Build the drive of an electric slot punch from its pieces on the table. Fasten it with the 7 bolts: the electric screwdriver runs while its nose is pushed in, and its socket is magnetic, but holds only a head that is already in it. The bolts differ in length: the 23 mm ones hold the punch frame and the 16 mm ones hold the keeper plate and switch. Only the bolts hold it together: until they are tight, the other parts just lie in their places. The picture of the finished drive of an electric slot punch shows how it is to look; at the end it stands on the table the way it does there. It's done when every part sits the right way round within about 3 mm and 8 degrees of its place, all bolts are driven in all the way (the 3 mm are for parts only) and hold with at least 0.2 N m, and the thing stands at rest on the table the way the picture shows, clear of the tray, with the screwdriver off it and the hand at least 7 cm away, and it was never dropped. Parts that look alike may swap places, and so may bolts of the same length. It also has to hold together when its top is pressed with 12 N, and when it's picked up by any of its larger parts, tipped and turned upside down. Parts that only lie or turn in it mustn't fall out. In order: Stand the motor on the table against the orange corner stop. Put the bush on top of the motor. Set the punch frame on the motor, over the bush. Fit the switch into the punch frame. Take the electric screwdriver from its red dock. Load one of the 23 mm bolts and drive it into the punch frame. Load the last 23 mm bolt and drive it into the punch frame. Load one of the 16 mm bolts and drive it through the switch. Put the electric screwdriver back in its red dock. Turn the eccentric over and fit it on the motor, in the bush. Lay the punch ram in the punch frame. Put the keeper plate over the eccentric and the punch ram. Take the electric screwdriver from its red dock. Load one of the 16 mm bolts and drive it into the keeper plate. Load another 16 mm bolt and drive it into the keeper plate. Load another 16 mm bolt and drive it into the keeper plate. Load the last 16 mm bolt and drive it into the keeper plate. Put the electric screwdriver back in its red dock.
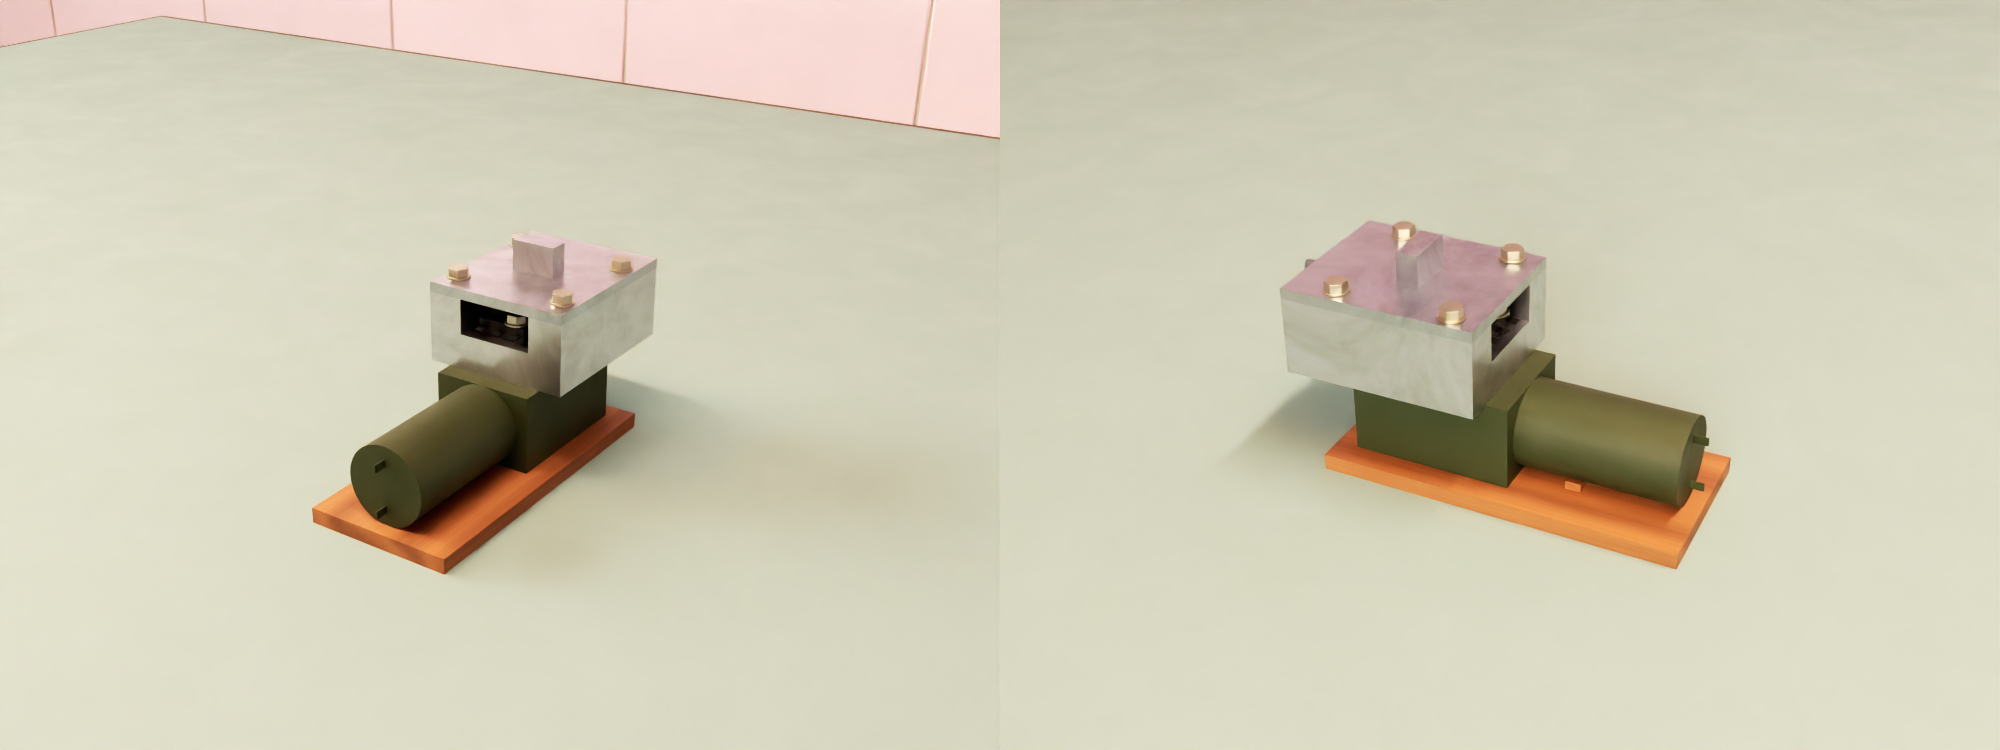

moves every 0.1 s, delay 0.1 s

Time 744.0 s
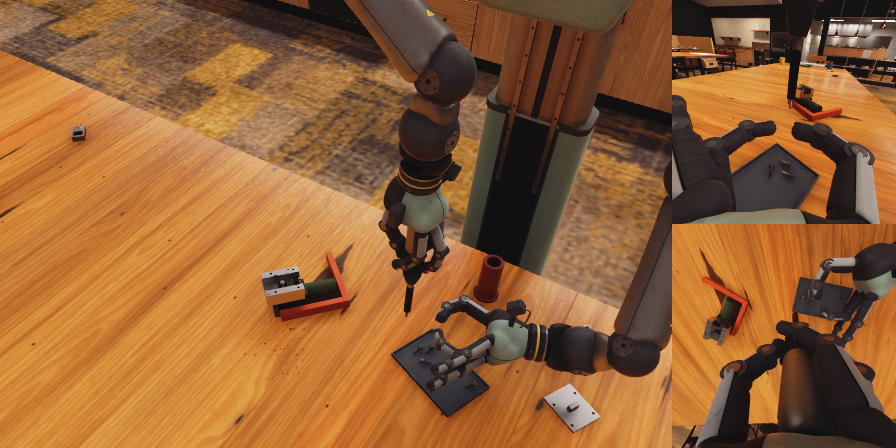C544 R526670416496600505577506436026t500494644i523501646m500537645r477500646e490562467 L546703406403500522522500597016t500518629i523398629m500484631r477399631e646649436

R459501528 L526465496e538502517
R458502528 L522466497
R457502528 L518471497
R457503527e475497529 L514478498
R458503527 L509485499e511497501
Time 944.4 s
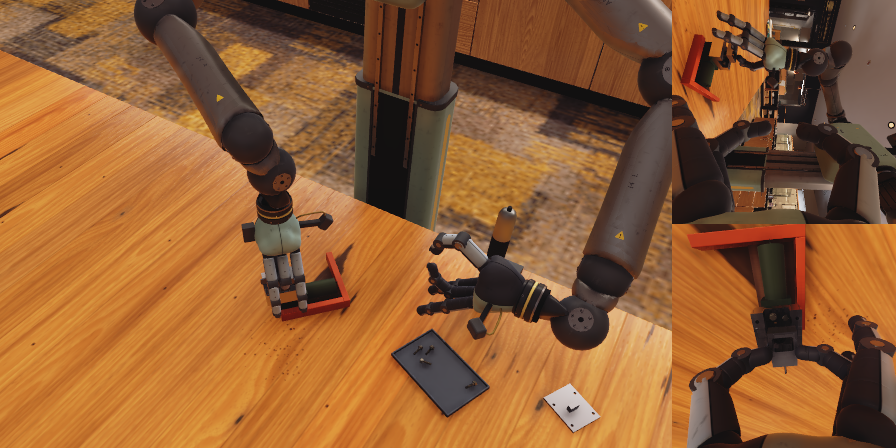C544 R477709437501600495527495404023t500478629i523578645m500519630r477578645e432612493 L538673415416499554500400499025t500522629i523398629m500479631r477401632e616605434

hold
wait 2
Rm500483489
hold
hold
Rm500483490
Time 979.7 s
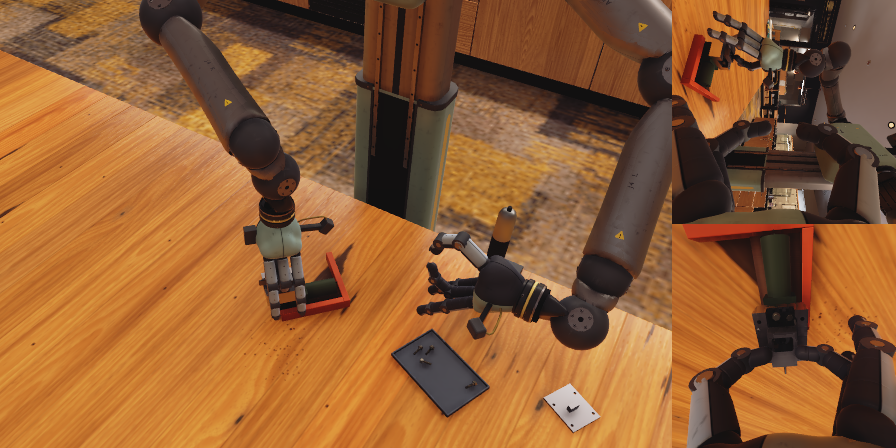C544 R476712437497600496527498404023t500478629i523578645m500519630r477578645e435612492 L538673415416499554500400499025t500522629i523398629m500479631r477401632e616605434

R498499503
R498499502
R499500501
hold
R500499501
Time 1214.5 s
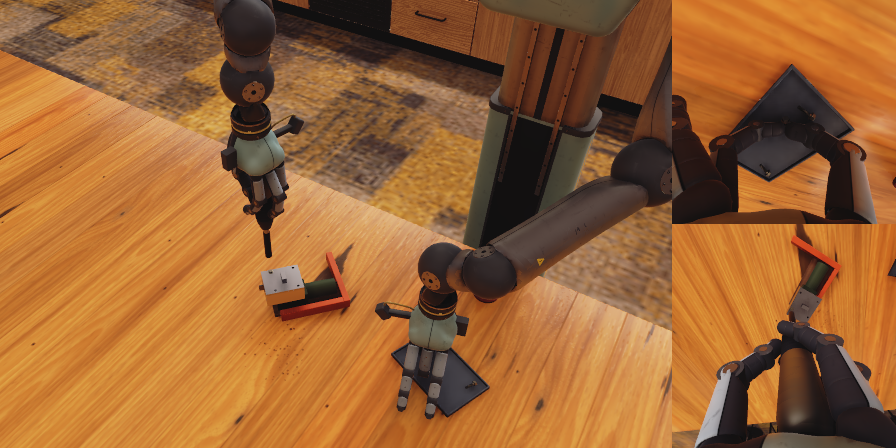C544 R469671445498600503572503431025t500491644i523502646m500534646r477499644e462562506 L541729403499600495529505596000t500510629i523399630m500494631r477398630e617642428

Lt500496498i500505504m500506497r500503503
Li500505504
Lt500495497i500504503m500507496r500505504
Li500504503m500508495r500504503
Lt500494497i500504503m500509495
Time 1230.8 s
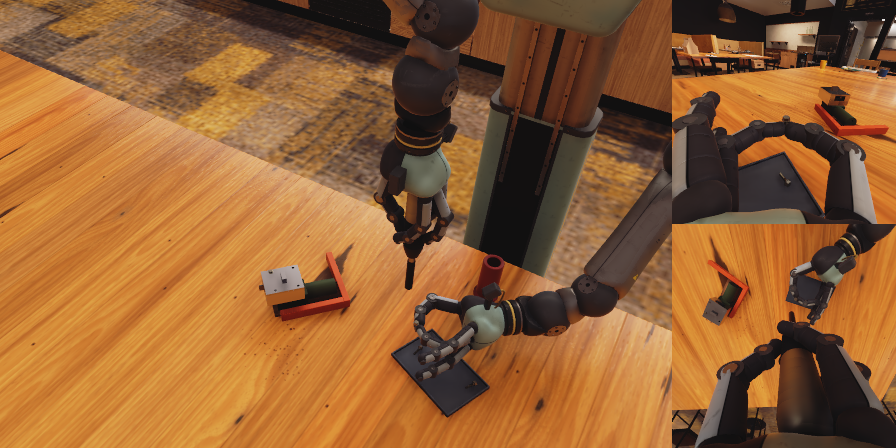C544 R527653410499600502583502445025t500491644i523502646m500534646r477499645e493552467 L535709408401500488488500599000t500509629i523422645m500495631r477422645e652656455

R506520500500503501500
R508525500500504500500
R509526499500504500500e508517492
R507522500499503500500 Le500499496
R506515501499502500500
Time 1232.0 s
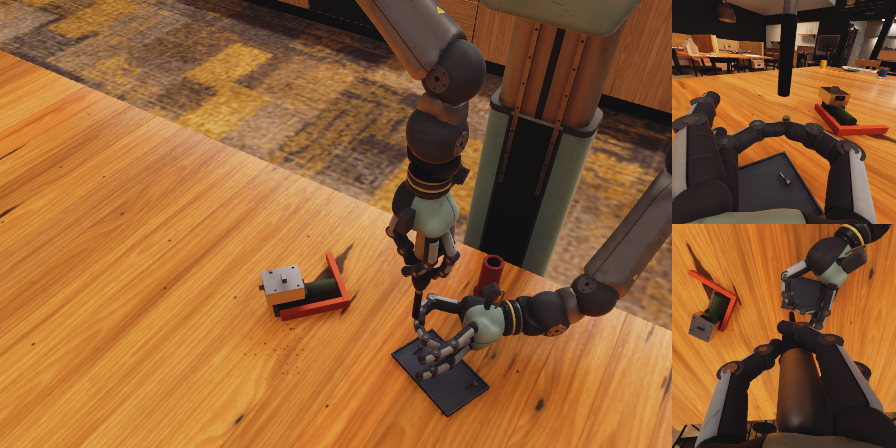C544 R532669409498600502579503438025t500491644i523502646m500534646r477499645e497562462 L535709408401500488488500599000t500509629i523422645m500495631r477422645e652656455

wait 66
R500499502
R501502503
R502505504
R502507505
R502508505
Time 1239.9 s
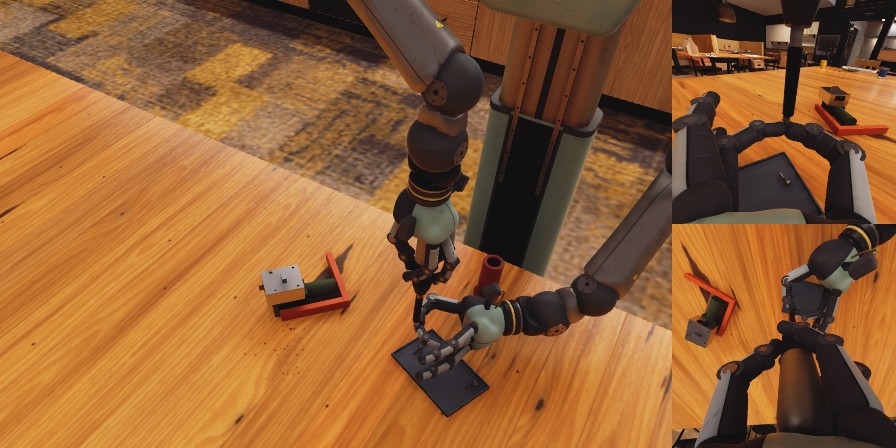C544 R533674410498600502579503438025t500491644i523502646m500534646r477499645e497565462 L535709408401500488488500599000t500509629i523422645m500495631r477422645e652656455

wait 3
R501499500
R501500500
R501501501
R501501501
hold
hold
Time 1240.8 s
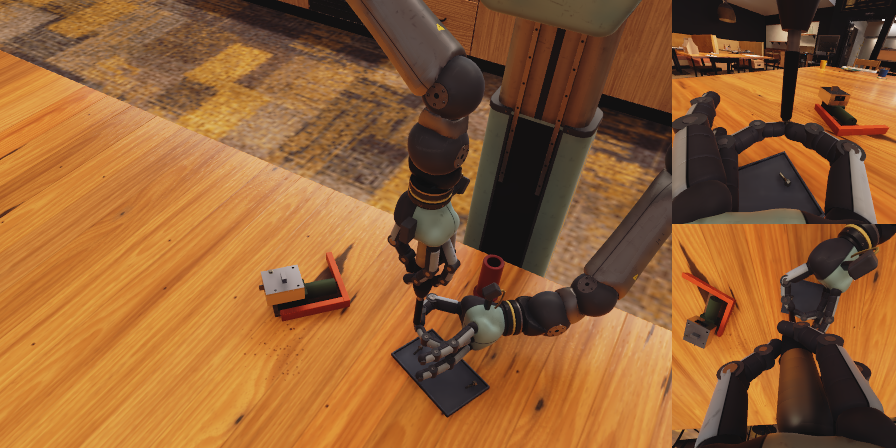C544 R533675410498600502579503438025t500491644i523502646m500534646r477499645e498566462 L535709408401500488488500599000t500509629i523422645m500495631r477422645e652656455

R500499502
R500499503
R499499503
hold
R499498500
hold
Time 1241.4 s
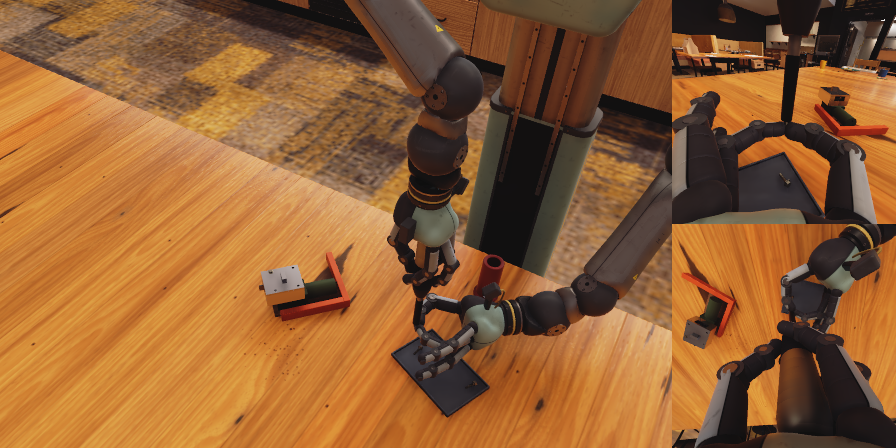C544 R533675410498600502579503438025t500491644i523502646m500534646r477499645e497566462 L535709408401500488488500599000t500509629i523422645m500495631r477422645e652656455

R500498500
R501498501
R501499501
hold
R500500502
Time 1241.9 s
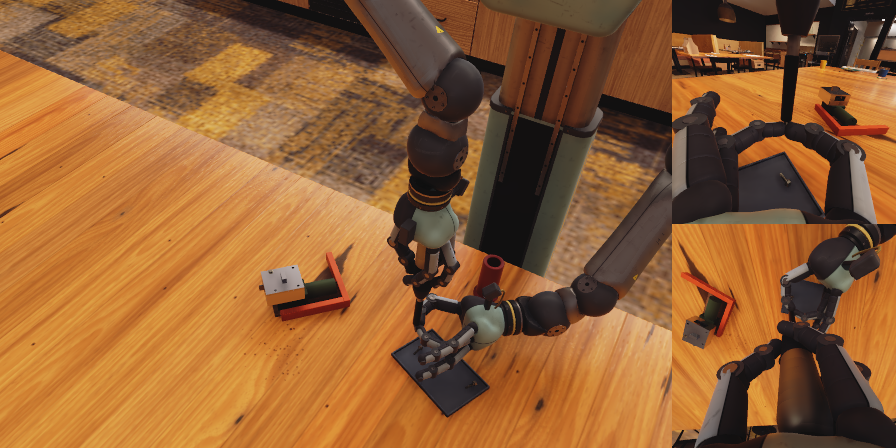C544 R533675410498600502579503438025t500491644i523502646m500534646r477499645e498566461 L535709408401500488488500599000t500509629i523422645m500495631r477422645e652656455

R501500502
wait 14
Rr500500499
hold
hold
Rr500501501
hold
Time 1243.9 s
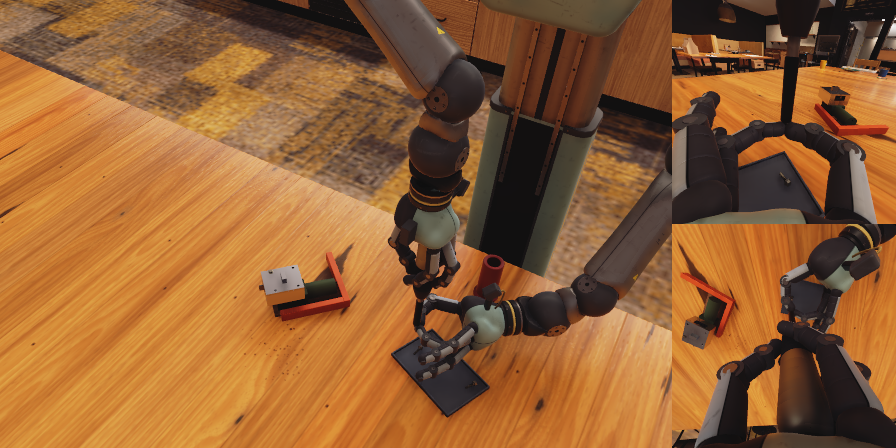C544 R533675410498600502579503438025t500491644i523502646m500534646r477499645e498566461 L535709408401500488488500599000t500509629i523422645m500495631r477422645e652656454

hold
hold
hold
hold
hold
R500500501
hold
R500500501
R500500501
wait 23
Lt500494496i500499500m500508496
R500499502 Lt500490493i500497499m500514491r500497499
R500498502 Lt500489492i500498499m500517489r500498499
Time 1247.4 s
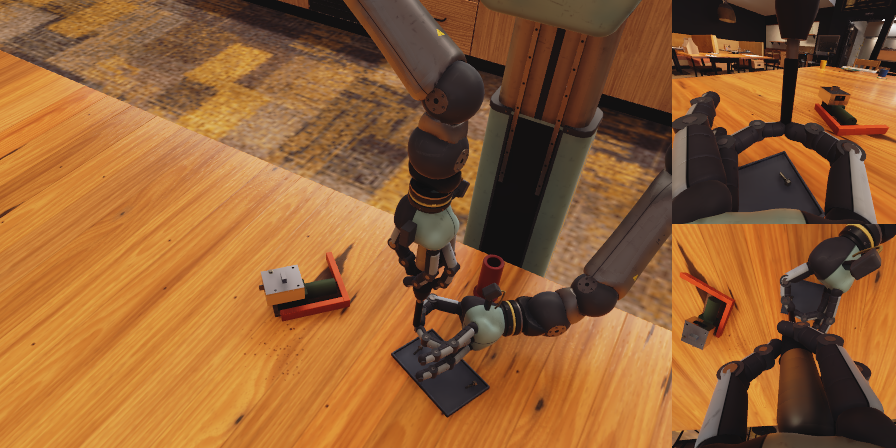C544 R533676410498600502579503438025t500491644i523502646m500534646r477499645e498567461 L535709408401500488488500599000t500509629i523421645m500494631r477421645e652656454

Lt500495497i500500499m500507496r500499500
Lt500501500i500502501m500500501r500502501
Lm500499500
Lt500502500
Lm500498500
Lt500503500m500497500
Lt500504500m500496500
Ri500500501 Lt500504500m500497500
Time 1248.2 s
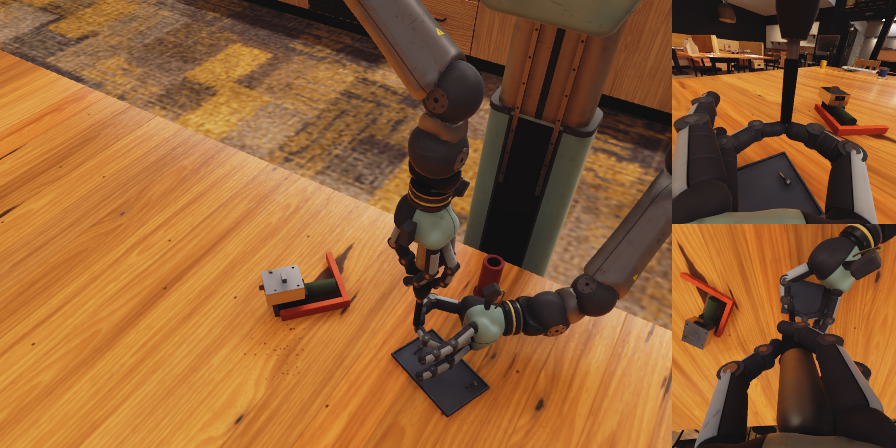C544 R533676410498600502579503438025t500491644i523502646m500534646r477499645e498567461 L535709408401500488488500599002t500511629i523422645m500492631r477422645e652656454

Lt500504500
R500498501 Lt500501500i500491495m500498500r500491495
Ri500499499 Lt500503500i500483490m500495500r500486492
Lt500503500i500483489r500483489
Lt500502500i500487491r500487491
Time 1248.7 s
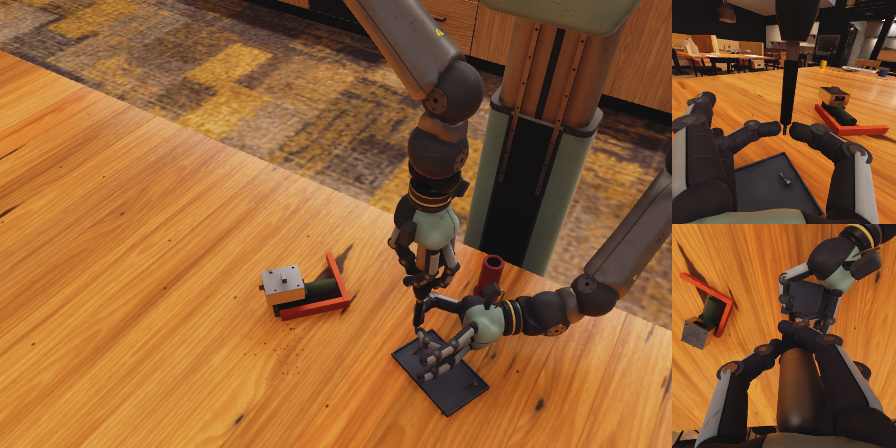C544 R533676410498600502579503438025t500491644i523502647m500534646r477499645e498567461 L535709408401500488488500599010t500515629i523412640m500488631r477413640e652656455

Li500490492r500489492
hold
Li500495496r500495496
Li500497498r500497498
Lm500499499
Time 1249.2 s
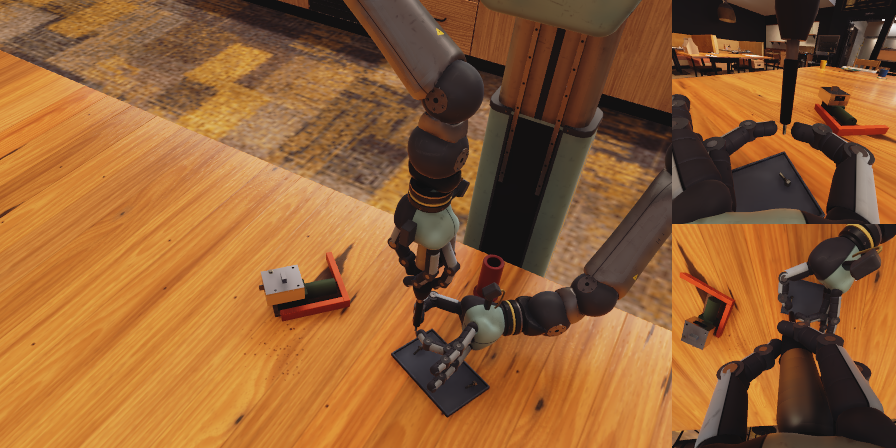C544 R533676410498600502579503438025t500491644i523502646m500534646r477499645e498567461 L535709408401500488488500599014t500517629i523399630m500485631r477399631e652656455

Li500499499
hold
hold
hold
hold
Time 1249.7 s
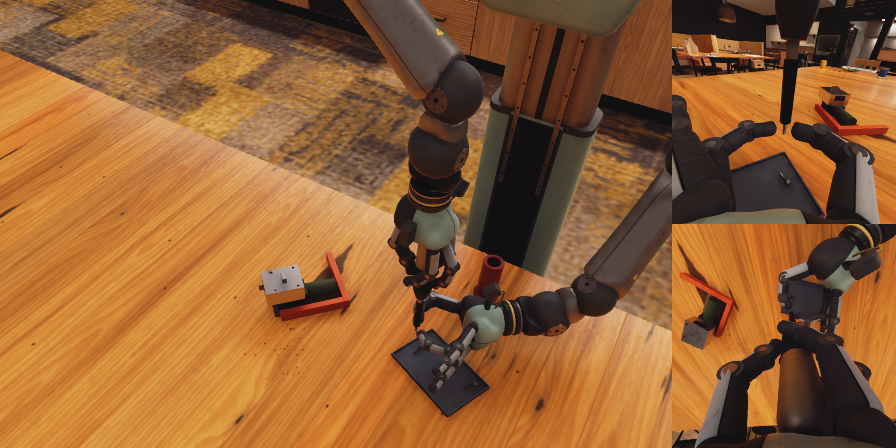C544 R533676410498600502579503438025t500491644i523502646m500534646r477499645e498567461 L535709408401500488488500599015t500517629i523398629m500484630r477398629e652656455

hold
hold
hold
hold
hold
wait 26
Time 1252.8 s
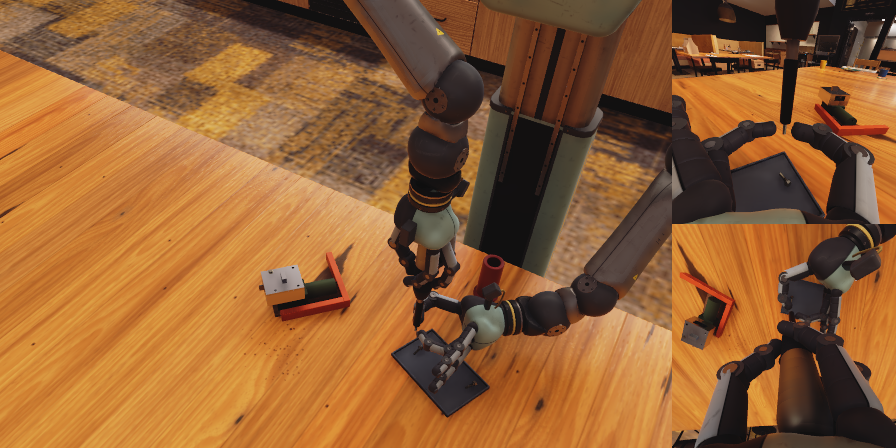C544 R533676410498600502579503438025t500491644i523502646m500534646r477499645e498567461 L535709408401500488488500599015t500517629i523398629m500484630r477398629e652656455

hold
hold
hold
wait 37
L501499501
R500496501 L503499502
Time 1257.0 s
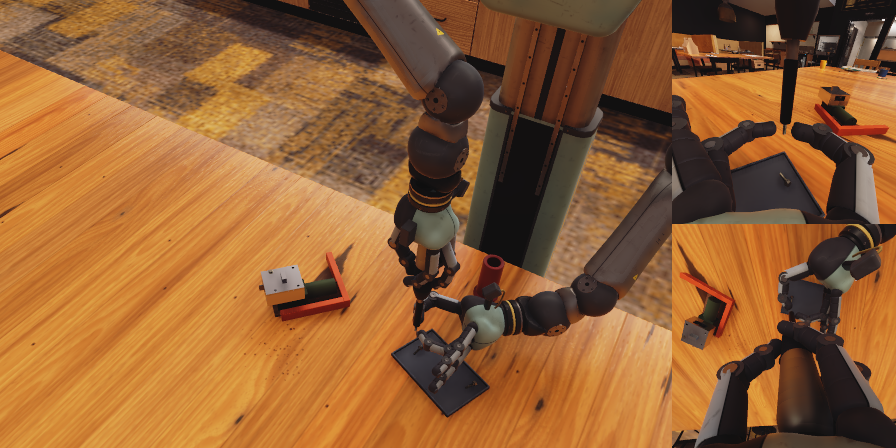C544 R533676410498600502579503438025t500491644i523502646m500534646r477499645e498567461 L535709408401500488488500599015t500517629i523398629m500484630r477398629e652656455

R500494501 L505499502
R499491502 L509498504499501500500
R496490503 L514496507498501500500
R491489507 L517492513497503499500
R484489511 L517487519495505498500
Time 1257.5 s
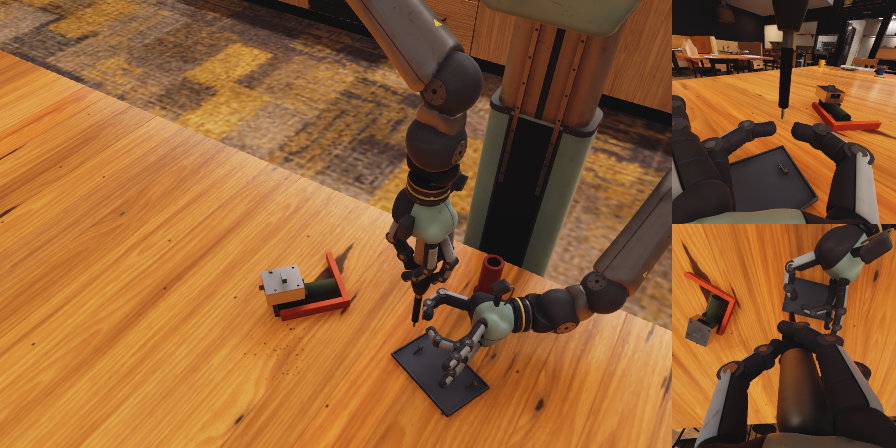C544 R531672411498600502579503438025t500491644i523502646m500534646r477499645e496564463 L541707411401501490490502599015t500517629i523398629m500484630r477398629e659655457

R474492516 L516480527492508497500
R467496519e476493519 L513475534490510497500
R461498521 L512474538489511496500
R459499522 L512474539489512496500
R458500524 L512473540488513495500
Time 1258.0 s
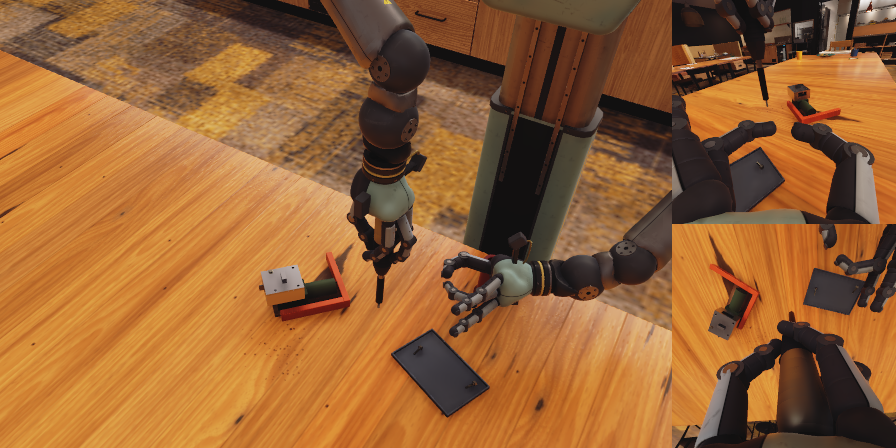C544 R513671420498600502579502438025t500491644i523502646m500534646r477499645e482561475 L549695429401508507509520598015t500517629i523397629m500484630r477398629e677649459

R458499524e477495527 L512472541487513495500
R459499523 L511474538486514495500
R461500522 L508478532485515495500
R463502521 L505483526484517495500
R467504519e488500520 L504487520483518494500
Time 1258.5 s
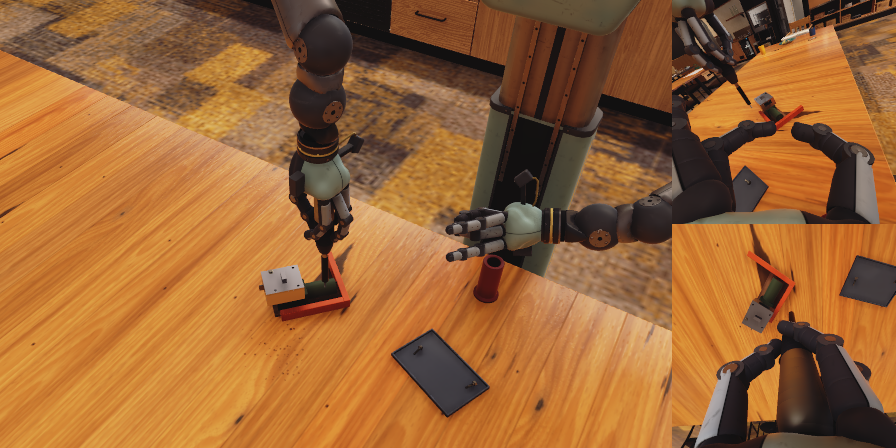C544 R491671432499600502579502438025t500491644i523502646m500534646r477499645e470560490 L554683448407524530537543582015t500517629i523397629m500484630r477398629e688642452

R475505514 L503492513482519493500
R484504509 L501497507482519493500
R492503506 L500499503481519493500
R498502503500500500500 L499502501481519492500t500501500
L498502501481520492500
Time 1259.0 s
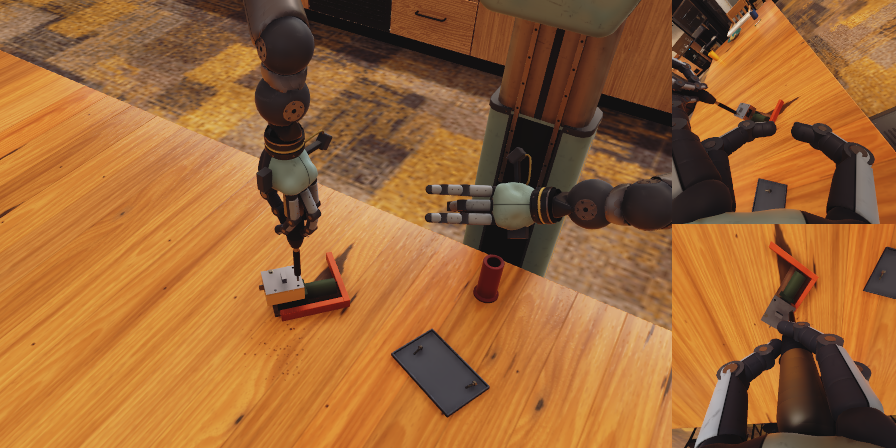C544 R482675437499600502579502438025t500491644i523502646m500534646r477499645e467561495 L554682452427549547568559544015t500517629i523397629m500484630r477398629e680640434

L498502501481520492500
L497502500481519492500
L496504498481519492500
Ri500499499 L495507495481519493500e455491472
L493511490482518493500e455483468
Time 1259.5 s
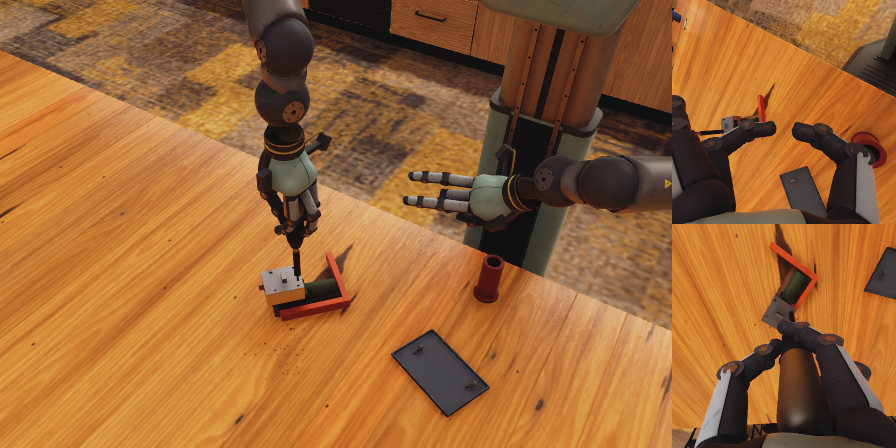C544 R482675437499600502579502438025t500491644i523502646m500534646r477499645e467561495 L552686451453575546583555495016t500518629i523397629m500484630r477398629e659637418

L492516484483517493500e455477467
Ri500499500 L491521477484516493500e457474470
L489524471485515494500e458475476
L488526467487513495500e461477482
L487528465487512495500
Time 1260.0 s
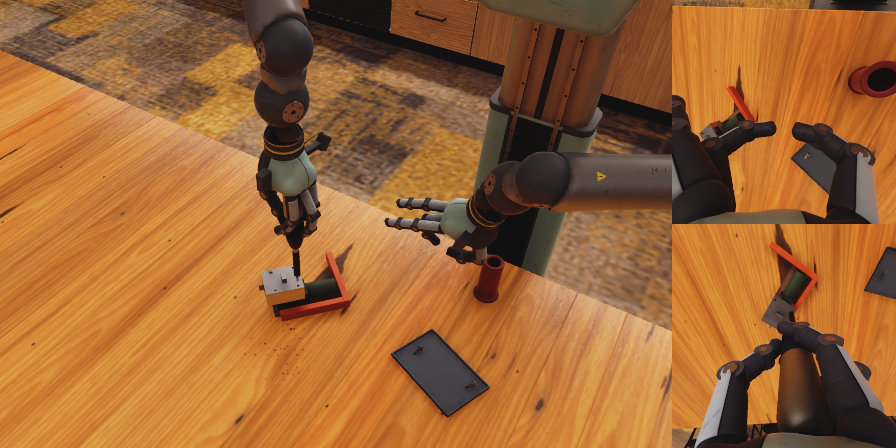C544 R482675437499600502579502438025t500491644i523502646m500534646r477499645e467561495 L547698437475591532582538456016t500518629i523397629m500484630r477398629e637624403

R501498501 L488529464488511496500
L489529465488511496500
L489529465488511496500
L490528469489509496500
L491527473491508497500
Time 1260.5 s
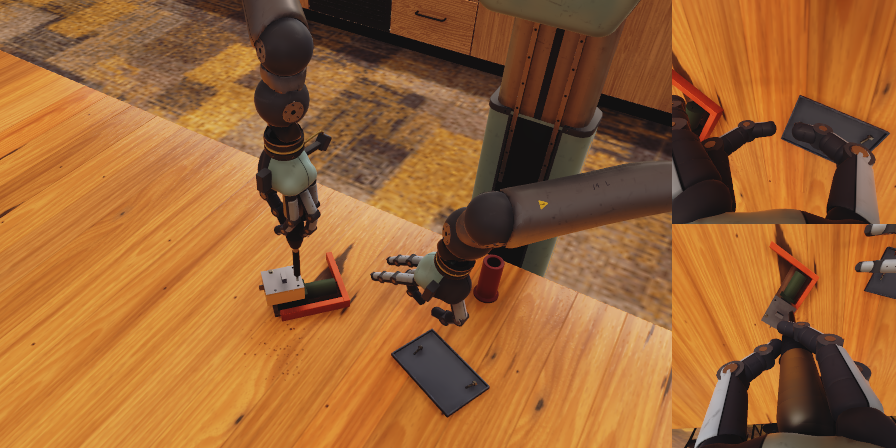C544 R482675437499600502579502438025t500491644i523502646m500534646r477499645e467560495 L541715417488598516573519434016t500518629i523397629m500484630r477398629e619621404

L493523480493506498500
L495518486495504499500
L498511494497502500500
L500506499498501500500
L501502501
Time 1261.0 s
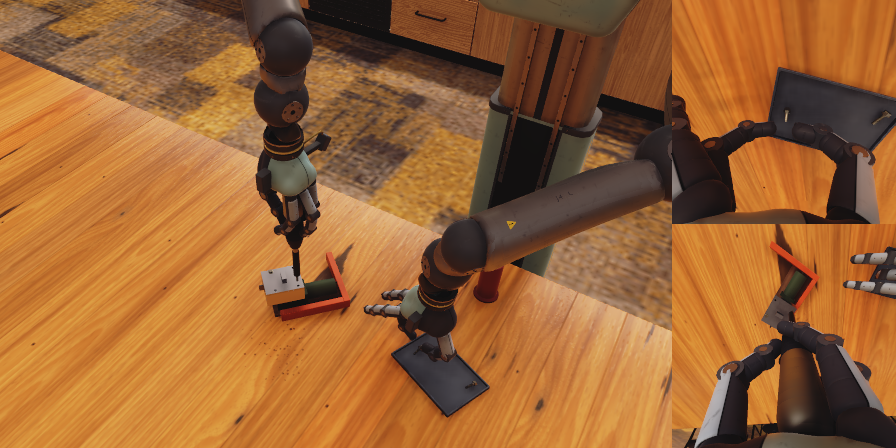C544 R482675437499600502579502438025t500491644i523502646m500534646r477499645e467560495 L538724410492599509568512428016t500518629i523397629m500484630r477398629e611621408

L501500501
hold
hold
hold
hold
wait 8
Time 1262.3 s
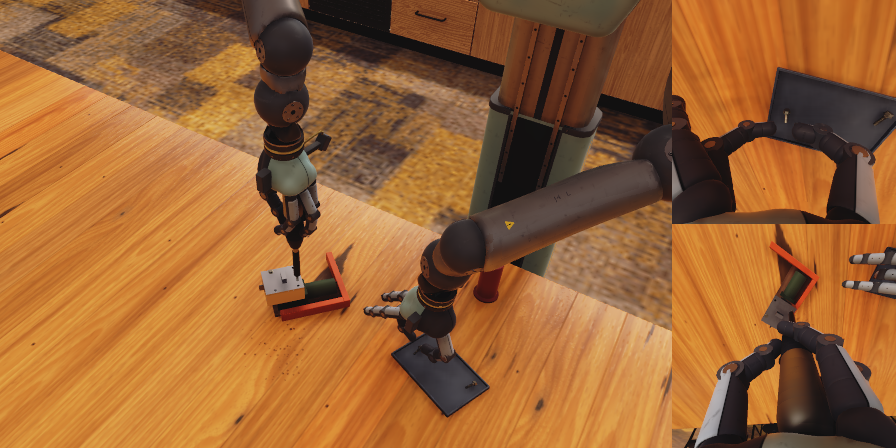C544 R482675437499600502579502438025t500491644i523502646m500534646r477499645e467560495 L538724410492599509568512428016t500518629i523397629m500484630r477398629e611621408

hold
hold
hold
hold
hold
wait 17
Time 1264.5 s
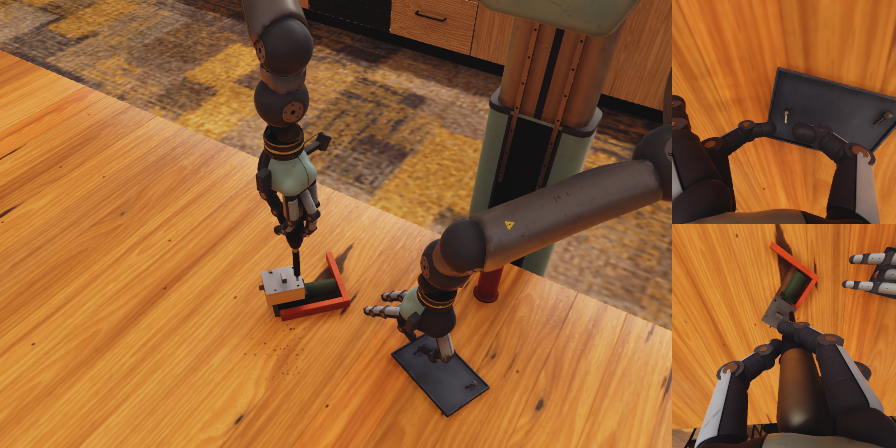C544 R482675437499600502579502438025t500491644i523502646m500534646r477499645e467560495 L538724410492599509568512428016t500518629i523397629m500484630r477398629e611621408

hold
hold
hold
hold
hold
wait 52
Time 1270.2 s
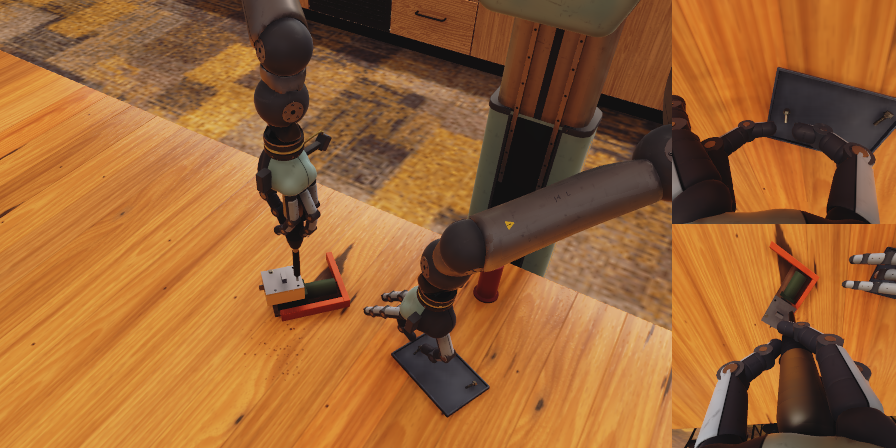C544 R482675437499600502579502438025t500491644i523502646m500534646r477499645e467560495 L538724410492599509568512428016t500518629i523397629m500484630r477398629e611621408

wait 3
R502499500
R502501500499500500500
R502502500
R501502500
hold
hold
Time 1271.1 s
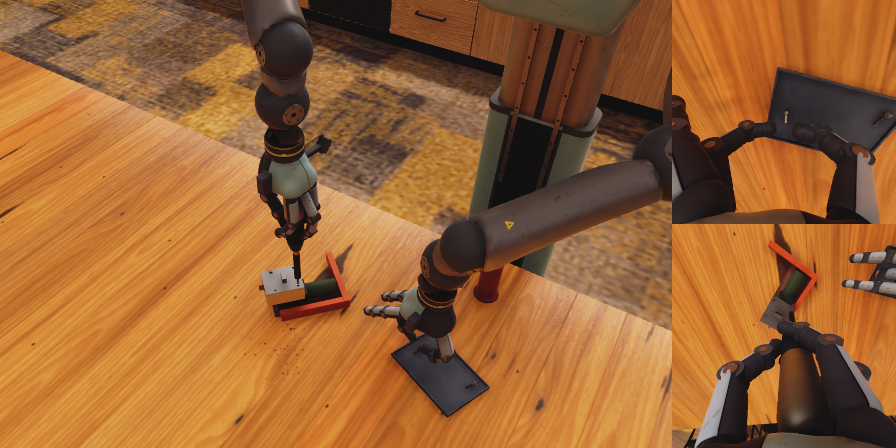C544 R482676436499600501579502438025t500491644i523502646m500534646r477499645e467562495 L538724410492599509568512428016t500518629i523397629m500484630r477398629e611621408

R502498501
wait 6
Rr500500499
R502499500
hold
R502500500r500501500
Rr500501501
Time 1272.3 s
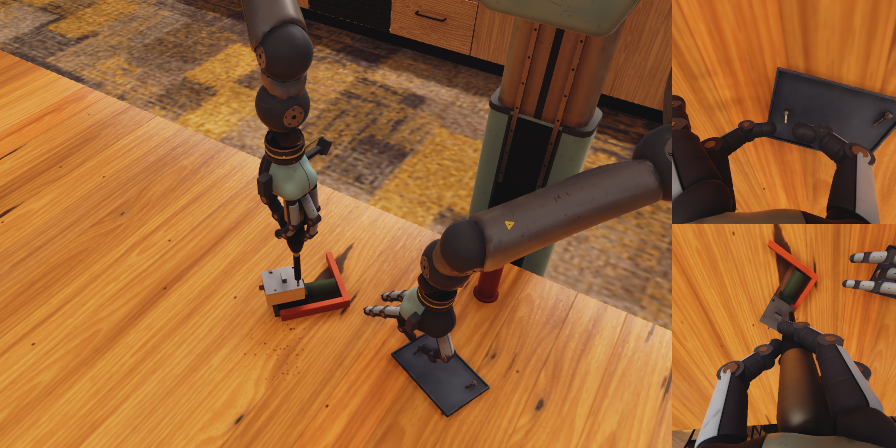C544 R482677436499600501579502438025t500491644i523502646m500534646r477499644e467562495 L538724410492599509568512428016t500518629i523397629m500484630r477398629e611621408

R502499501
hold
R501498501
hold
R500497500
hold
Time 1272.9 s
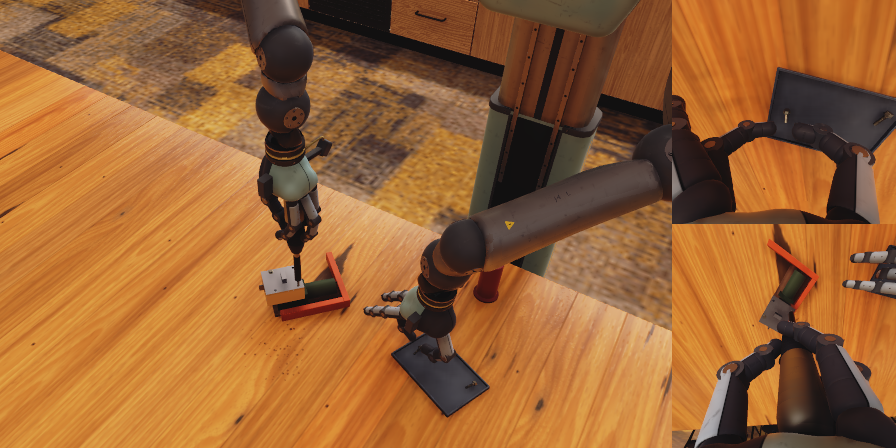C544 R482677436499600501579502438025t500491644i523502646m500534646r477499645e467562495 L538724410492599509568512428016t500518629i523397629m500484630r477398629e611621408

R502498499
hold
R503499501
R502498502
R501498502
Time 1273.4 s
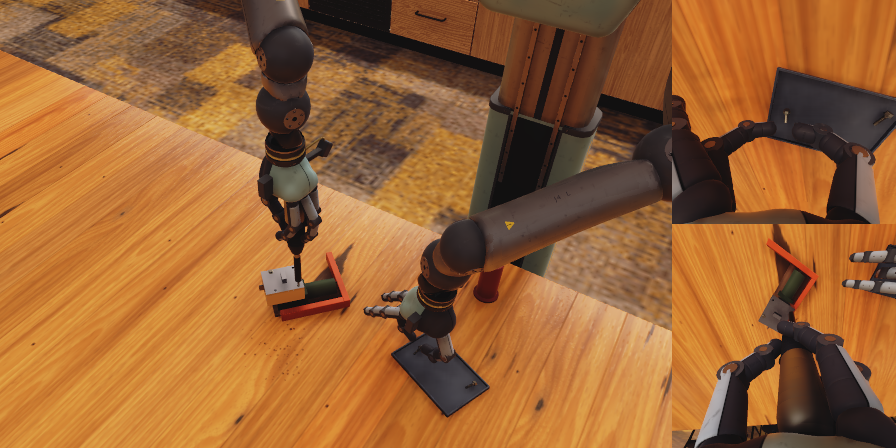C544 R483677436499600501579502438025t500491644i523502646m500534646r477499645e467562494 L538724410492599509568512428016t500518629i523397629m500484630r477398629e611621408

R500499501
R500501501
R501502500e500508499
R501502500
R501502501
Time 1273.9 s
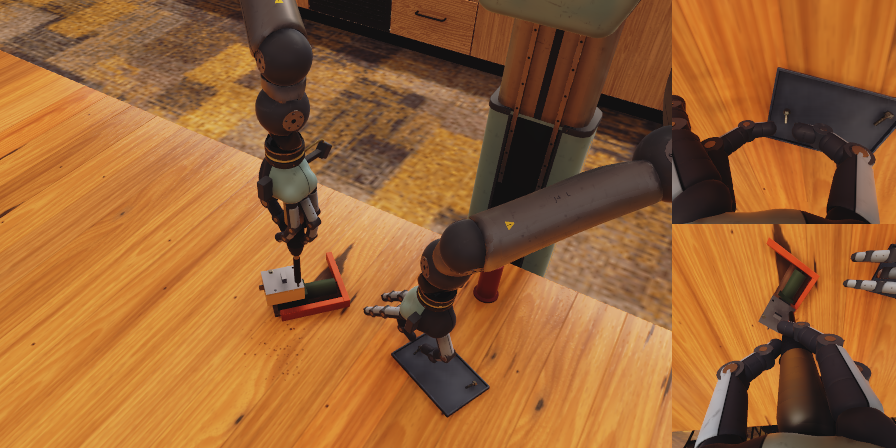C544 R482679436499600501579502438025t500491644i523502646m500534646r477499645e467564495 L538724410492599509568512428016t500518629i523397629m500484630r477398629e611622408

R501501500e500507499
R501501501
hold
hold
hold
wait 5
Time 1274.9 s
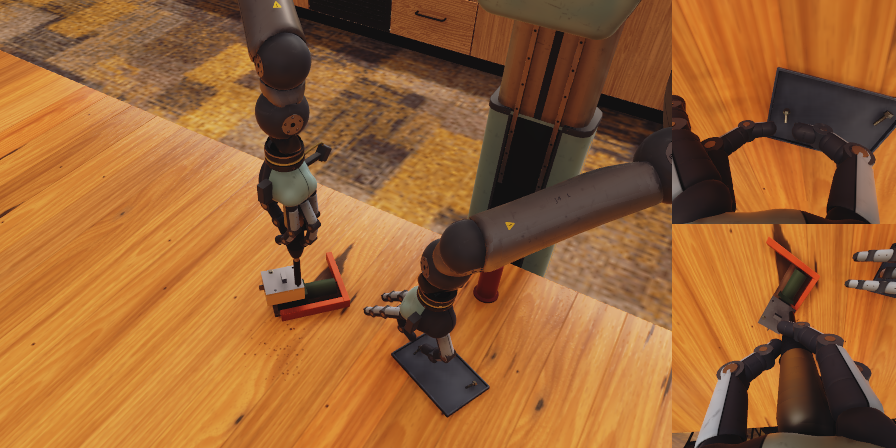C544 R482680436499600501579502438025t500491644i523502646m500534646r477499645e466566495 L538724410492599509568512428016t500518629i523397629m500484630r477398629e611622407

hold
R501499500
R502500500
R502502500
R501504501
R501504501
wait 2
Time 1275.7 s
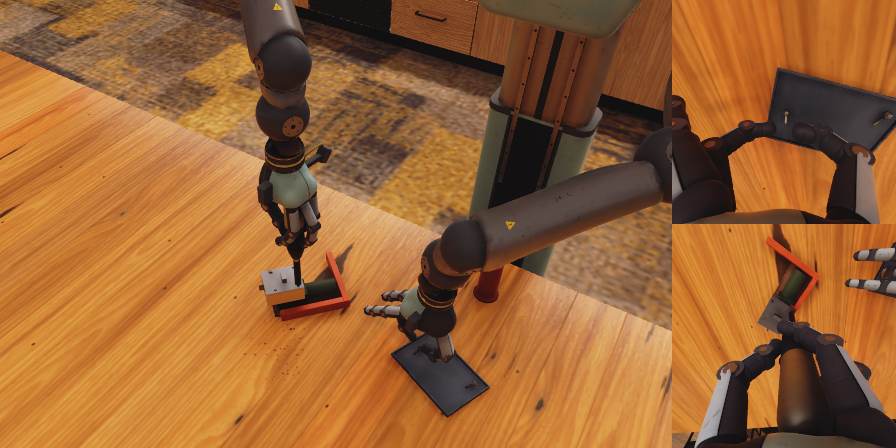C544 R482680436499600501579502438025t500491644i523502646m500534646r477499645e467567495 L538724410492599509568512428016t500518629i523397629m500484630r477398629e611622407

hold
hold
hold
hold
R502503501
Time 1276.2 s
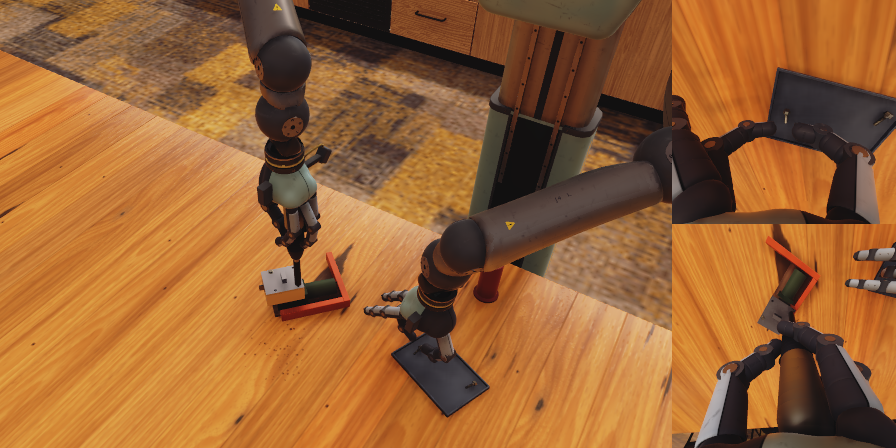C544 R482681436499600501579502438025t500491644i523502646m500534646r477499645e467567495 L538724410492599509568512428016t500518629i523397629m500484630r477398629e611622407

hold
hold
hold
hold
hold
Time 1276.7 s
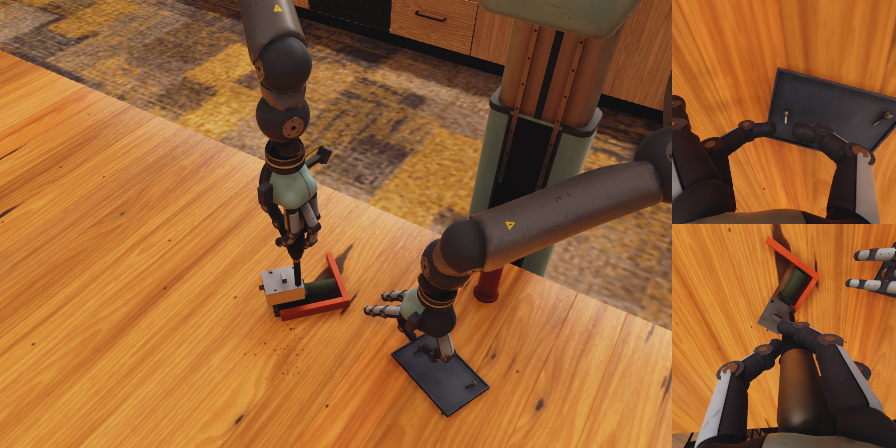C544 R482681436499600501579502438025t500491644i523502646m500534646r477499645e467567494 L538724410492599509568512428016t500518629i523397629m500484630r477398629e611622407

R501502502
hold
R501503501
hold
hold
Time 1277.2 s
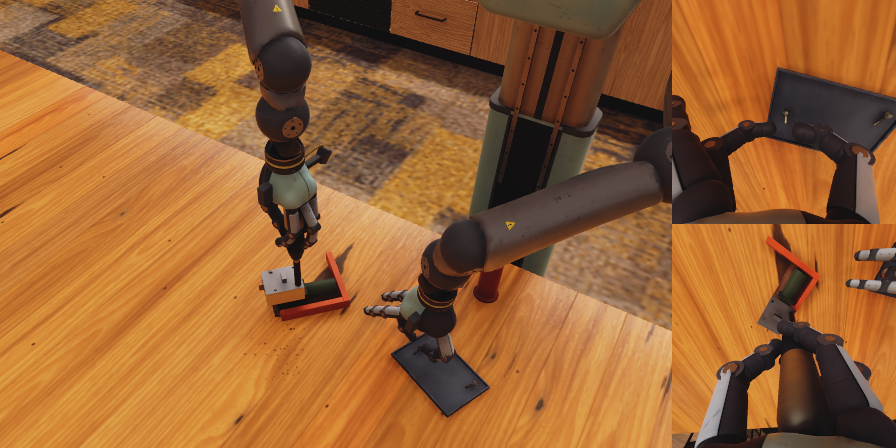C544 R482681436499600501579502438025t500491644i523502646m500534646r477499645e467567495 L538724410492599509568512428016t500518629i523397629m500484630r477398629e611622407

hold
hold
hold
R502503501
hold
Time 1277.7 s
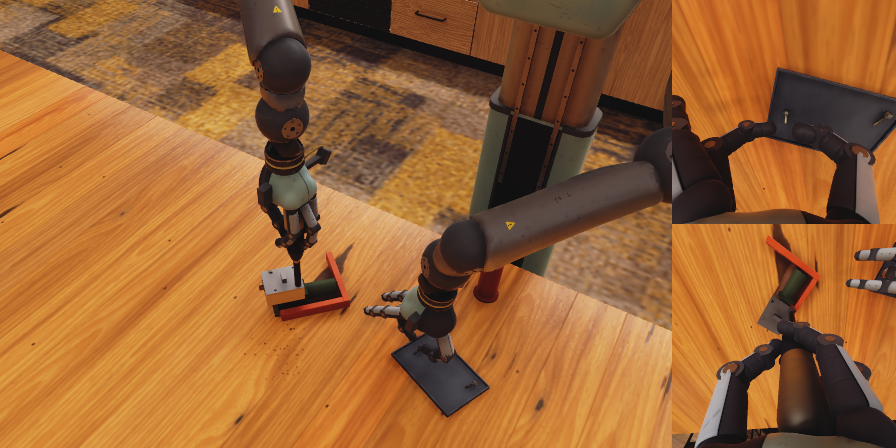C544 R482681436499600501579502438025t500491644i523502646m500534646r477499645e467567494 L538724410492599509568512428016t500518629i523397629m500484630r477398629e611622407

hold
hold
hold
hold
hold
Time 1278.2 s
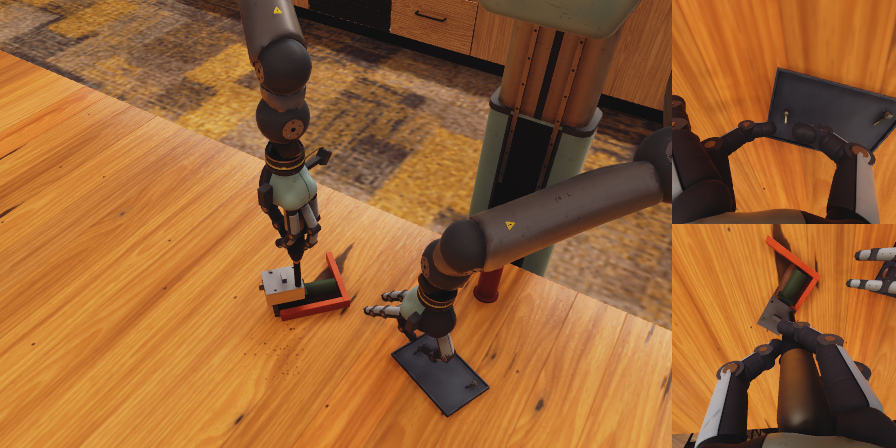C544 R482682436499600501579502438025t500491644i523502646m500534646r477499645e467567494 L538724410492599509568512428016t500518629i523397629m500484630r477398629e611622407

hold
hold
hold
hold
R502502501
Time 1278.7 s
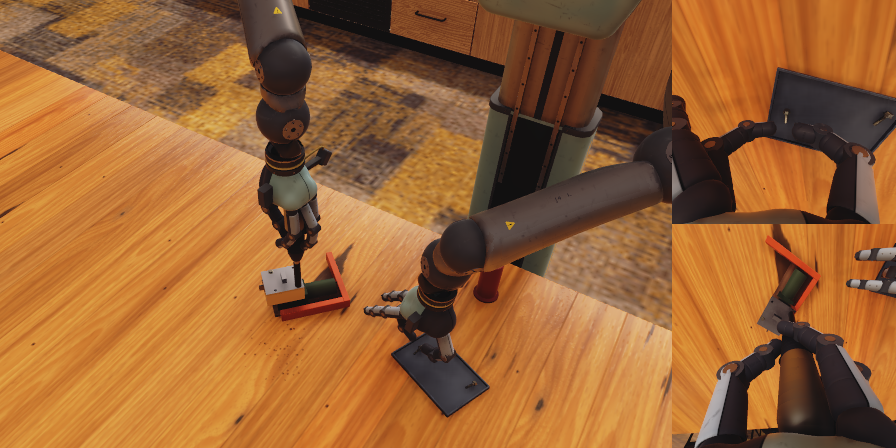C544 R482682436499600501579502438025t500491644i523502646m500534646r477499645e467567494 L538724410492599509568512428016t500518629i523397629m500484630r477398629e611622407

R501502501
R501502501
hold
R502502501
hold
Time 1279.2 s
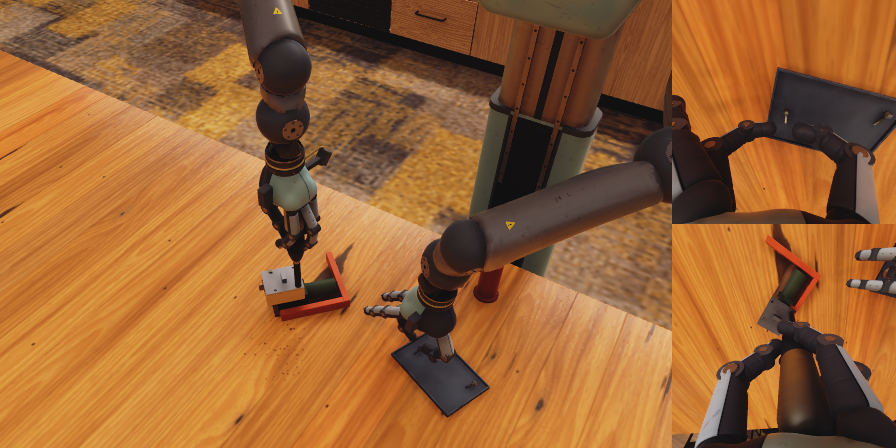C544 R482682436499600501579502438025t500491644i523502646m500534646r477499645e467568494 L538724410492599509568512428016t500518629i523397629m500484630r477398629e611622407

R501502501
hold
R501503501
hold
hold
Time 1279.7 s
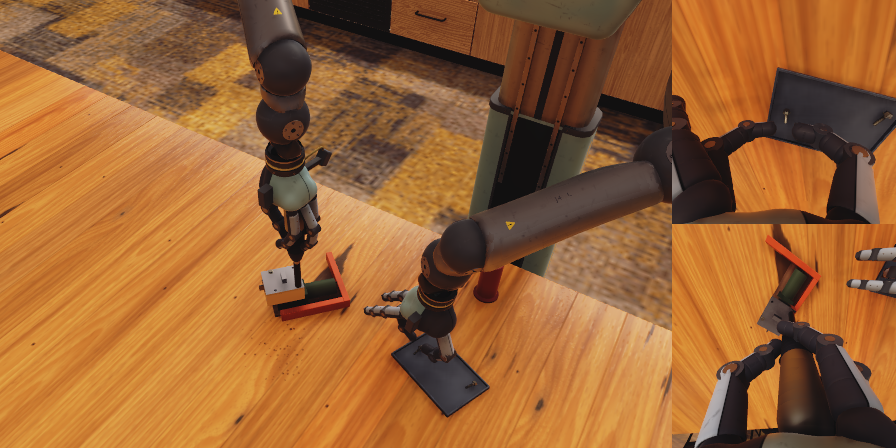C544 R482682436499600501579502438025t500491644i523502646m500534646r477499645e467568494 L538724410492599509568512428016t500518629i523397629m500484630r477398629e611622407

R502502501
hold
R501502501
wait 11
R501490501
R501469502
R502463502
R502477501
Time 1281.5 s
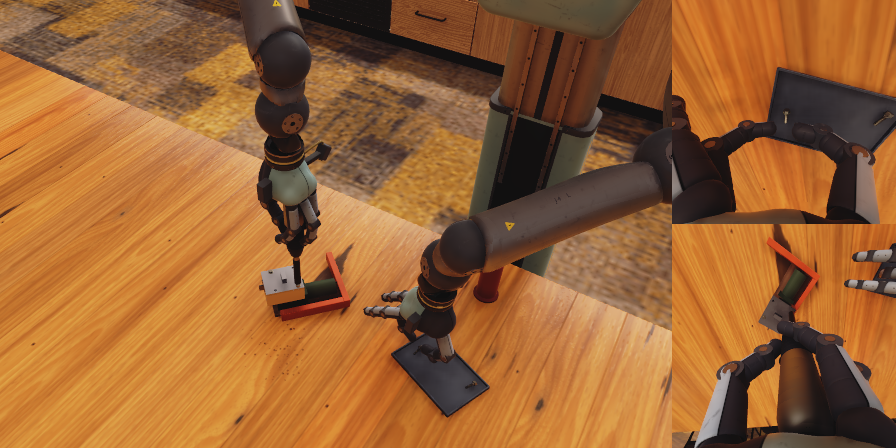C544 R482674436499600501579502438025t500491644i523502646m500534646r477499645e466563497 L538725410492599509568512428016t500518629i523397629m500484630r477398629e611622407

R502493501
hold
hold
hold
hold
